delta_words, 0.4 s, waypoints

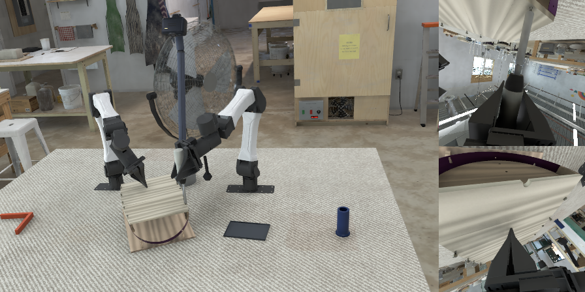R -339 723 1461, 54 78 -32, 77 -31 55, 0. L -195 624 1303, -78 28 -56, 58 0 -81, 29. Camera 852, -3 37 93, 100 8 0

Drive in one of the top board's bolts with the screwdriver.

R right 0 tipaway 0 L right 0 close 10
